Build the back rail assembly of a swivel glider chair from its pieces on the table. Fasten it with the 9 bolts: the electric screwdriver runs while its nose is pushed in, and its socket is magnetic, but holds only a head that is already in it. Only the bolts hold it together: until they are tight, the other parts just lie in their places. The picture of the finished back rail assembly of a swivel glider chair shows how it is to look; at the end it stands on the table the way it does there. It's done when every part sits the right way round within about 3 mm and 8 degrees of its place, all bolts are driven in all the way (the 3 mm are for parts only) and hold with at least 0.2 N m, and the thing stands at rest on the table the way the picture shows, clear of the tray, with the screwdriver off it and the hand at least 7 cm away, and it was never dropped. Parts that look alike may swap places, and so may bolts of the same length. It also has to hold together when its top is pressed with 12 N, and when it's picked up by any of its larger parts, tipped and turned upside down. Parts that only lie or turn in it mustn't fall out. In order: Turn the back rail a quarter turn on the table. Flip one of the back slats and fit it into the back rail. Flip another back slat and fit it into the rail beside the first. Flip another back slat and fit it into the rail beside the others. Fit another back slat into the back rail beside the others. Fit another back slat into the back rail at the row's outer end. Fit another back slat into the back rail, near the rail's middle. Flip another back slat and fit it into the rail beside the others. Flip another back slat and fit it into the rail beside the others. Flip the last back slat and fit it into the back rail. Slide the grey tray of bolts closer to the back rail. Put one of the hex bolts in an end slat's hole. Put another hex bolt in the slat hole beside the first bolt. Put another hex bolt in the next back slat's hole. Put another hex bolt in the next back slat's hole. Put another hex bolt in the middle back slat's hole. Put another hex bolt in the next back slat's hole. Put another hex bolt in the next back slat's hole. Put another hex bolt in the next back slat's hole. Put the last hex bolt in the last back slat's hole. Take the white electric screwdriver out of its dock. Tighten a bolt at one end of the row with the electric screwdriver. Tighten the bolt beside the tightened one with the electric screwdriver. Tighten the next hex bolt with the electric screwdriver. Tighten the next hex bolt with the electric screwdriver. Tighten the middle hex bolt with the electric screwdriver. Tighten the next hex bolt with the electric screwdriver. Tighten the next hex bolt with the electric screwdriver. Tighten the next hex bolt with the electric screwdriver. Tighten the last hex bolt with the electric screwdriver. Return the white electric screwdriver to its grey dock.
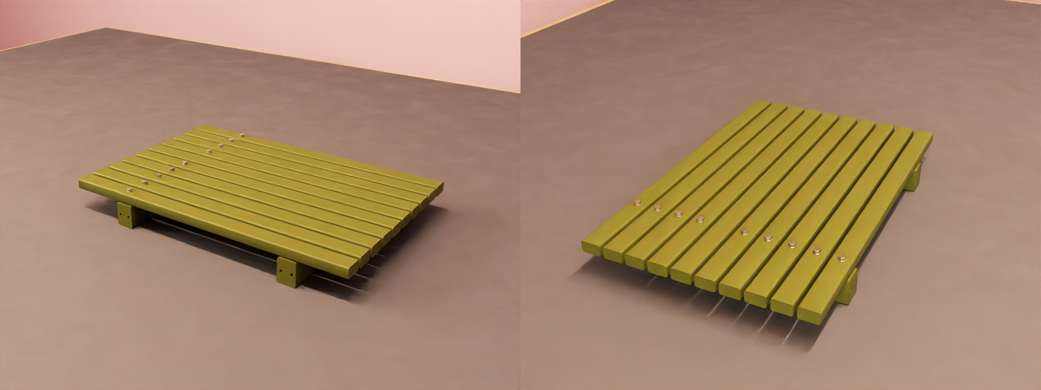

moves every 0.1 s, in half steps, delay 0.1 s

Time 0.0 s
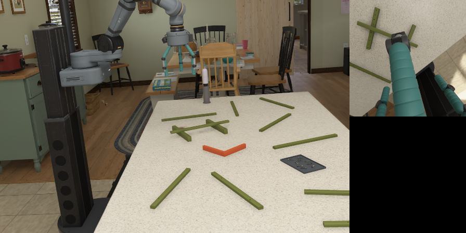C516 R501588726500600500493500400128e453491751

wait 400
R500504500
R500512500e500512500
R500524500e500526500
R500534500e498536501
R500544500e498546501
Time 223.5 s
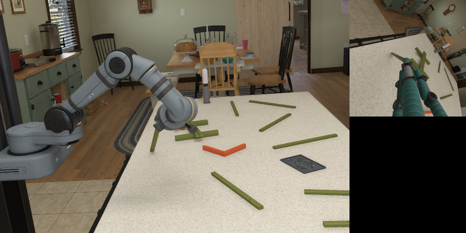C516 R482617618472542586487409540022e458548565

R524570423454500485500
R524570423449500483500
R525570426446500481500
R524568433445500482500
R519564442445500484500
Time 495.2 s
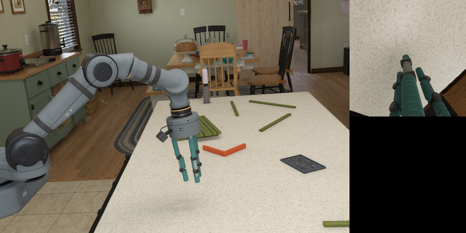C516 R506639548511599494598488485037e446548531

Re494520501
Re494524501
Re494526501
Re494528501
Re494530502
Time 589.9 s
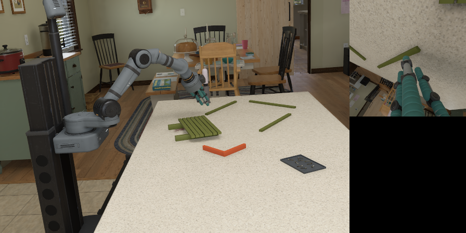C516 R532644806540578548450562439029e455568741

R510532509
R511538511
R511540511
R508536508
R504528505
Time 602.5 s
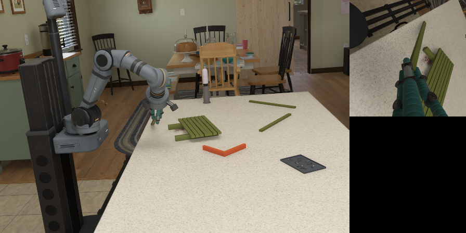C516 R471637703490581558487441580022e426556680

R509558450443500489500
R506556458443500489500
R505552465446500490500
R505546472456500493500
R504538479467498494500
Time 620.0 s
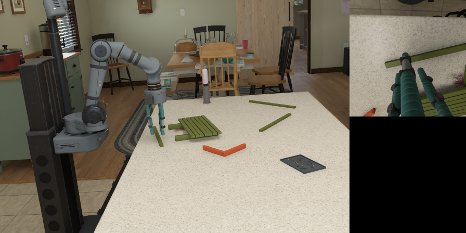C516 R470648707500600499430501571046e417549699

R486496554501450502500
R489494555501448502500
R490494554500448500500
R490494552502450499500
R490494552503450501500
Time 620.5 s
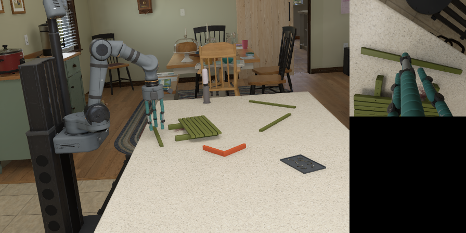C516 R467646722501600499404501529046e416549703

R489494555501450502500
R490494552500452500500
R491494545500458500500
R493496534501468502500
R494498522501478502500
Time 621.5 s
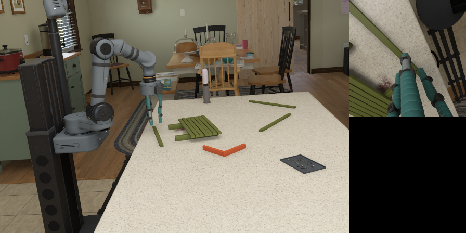C516 R464645737500600500402500483046e417549708

hold
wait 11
R500500500500500500494
R499506498
R500512496
R503522492
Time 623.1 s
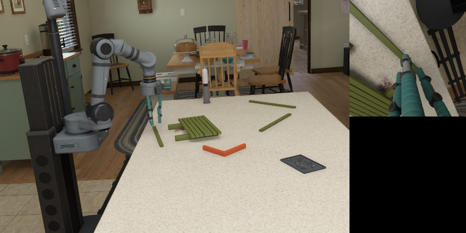C516 R464646736500600500401500483040e417549708

R504530490
R503536488
R504538490e516510497
R501532493500502500500
R500524496
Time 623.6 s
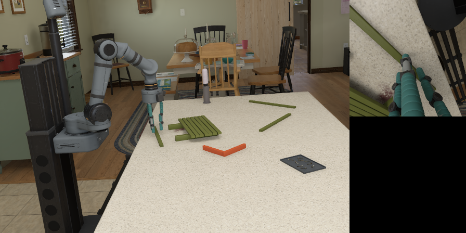C516 R465655733500600499401500483040e421551709

R500516500
R500510500
hold
hold
R500500500500500500460
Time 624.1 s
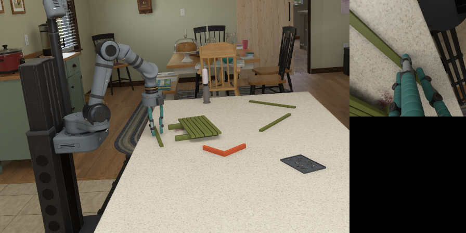C516 R465657733500600500401500484040e422551709

hold
hold
hold
hold
hold
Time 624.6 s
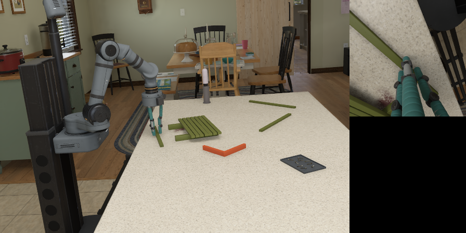C516 R465658733500600500401500484028e422551709

hold
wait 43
R500498500
R500488500
R503474501
R503456501500498500500
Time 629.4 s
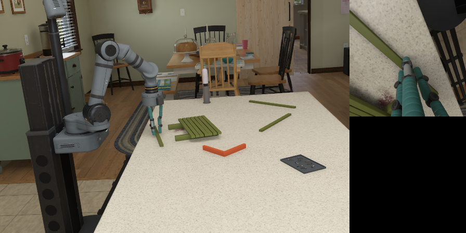C516 R465656733500600500401500483027e421551708

R504444500500494500500
R506444499500484500500
R510454498498472501500
R514472496498462501500
R518488497500454500500
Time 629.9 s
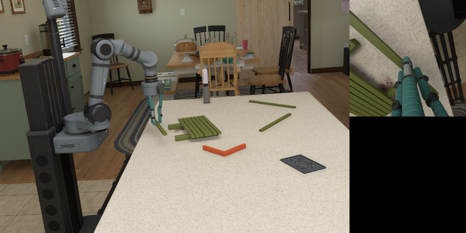C516 R467642733500600500405500468027e418549707

R520496496500448500500
R522498495500446500500
R522500495500446500500
R521500493499446498500
R521500493499446498500
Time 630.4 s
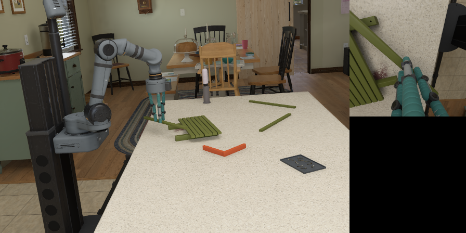C516 R472642732499600500432499427027e422550707

R519498494499446498500
R520500496500446500500
R522500495500446500500
R522498495500446500500
R520498496500446500500
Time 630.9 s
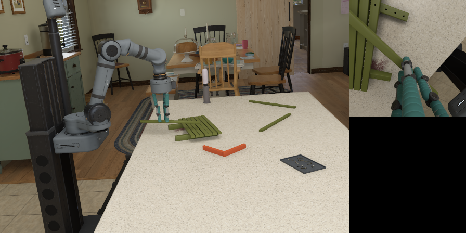C516 R478641730500600500478500403027e426552708

R522498495499446498500
R522500495499446498500
R520498496500446500500
R520498496500446500500
R522498495499446498500
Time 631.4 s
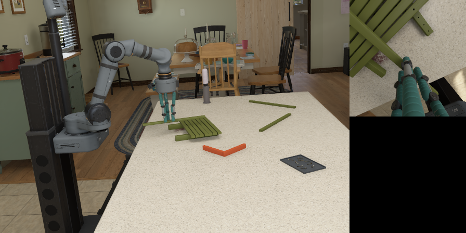C516 R484641729500600500529500404027e431553709

R522498495499446498500
R520498496500446500500
R520500496500446500500
R522500495500446500500
R520498496500446500500
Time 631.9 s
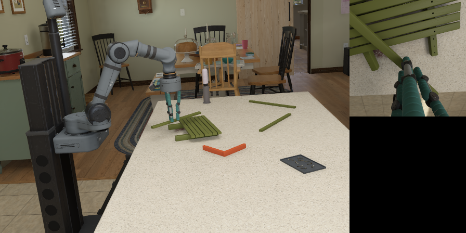C516 R490641727500600500573500431027e435555710

R520498496499446498500
R520498496499446498500
R522498495500446500500
R522498495500446500500
R522500495500448500500
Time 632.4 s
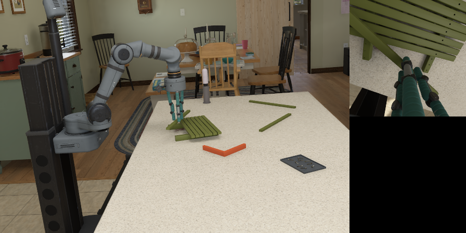C516 R495640726500600500597500476027e440557710

R519502494499450498500
R517506495499456498500
R514510496500466500500
R508512499500480500500
R504514500500490500500
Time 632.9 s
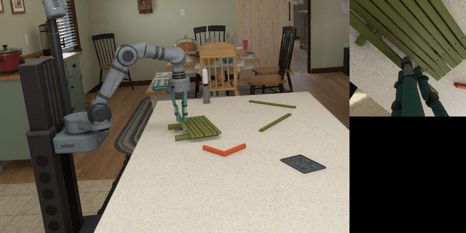C516 R500642725500600500599500516027e444559711

hold
R500502500500498500500
hold
hold
hold
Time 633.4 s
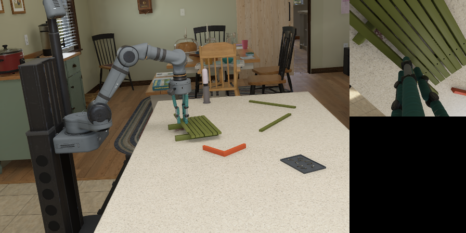C516 R500643725500600499598500519027e444560711

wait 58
R500504500497500499500
R503512501496500500500
R501520502493498499500
R500524500491498499500
R499518498493500499500
R500510500e502508499
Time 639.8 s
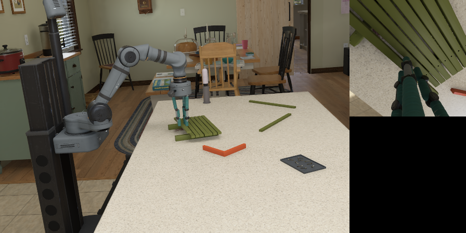C516 R500648725501600493598501520027e445560713

R498506501
R499504498500500500500
hold
hold
R499502498
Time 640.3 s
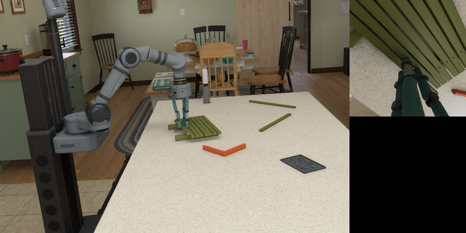C516 R500649725501600493598500520027e445561713

hold
hold
R500502500
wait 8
R500498500
R500496500
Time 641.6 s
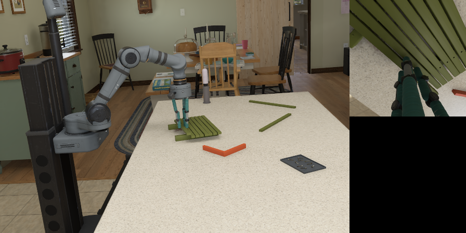C516 R500649725501600494598500520027e445561713

hold
hold
hold
R501500497500498500500
hold
R499498498
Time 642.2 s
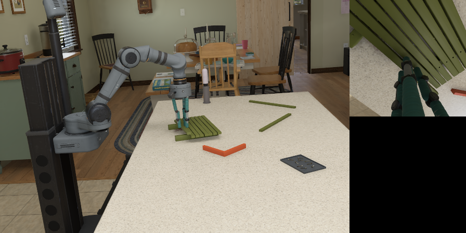C516 R500649725501600493598500520027e445561713

R499498498
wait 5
R500502500500500500500
R498502501
R498502501498502501500
hold
hold
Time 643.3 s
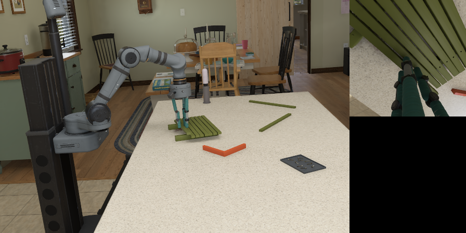C516 R500649725501600493598501519027e445561713

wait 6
R500500500
R500498500
hold
hold
hold
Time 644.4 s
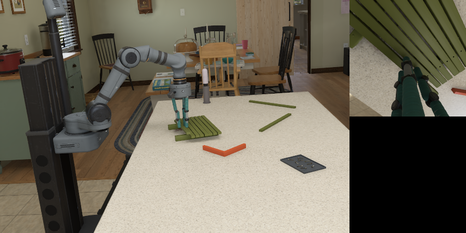C516 R500649725501600492598501519027e445561713

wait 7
R502500499501500502500
hold
R500500500501500502500
hold
hold
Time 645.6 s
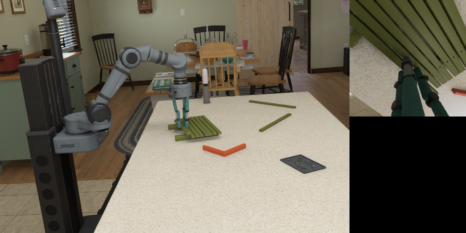C516 R500649725500600493598502520027e446562713

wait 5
R500500500500500500515
R500500500500500500508
hold
hold
hold
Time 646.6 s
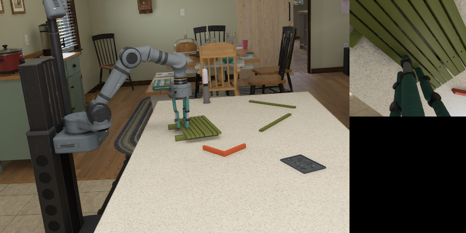C516 R500649725500600493598502520035e446562713

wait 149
R500498500500500500505
R500488500
R500476500
R507466501499504498500
R517460504499512494466
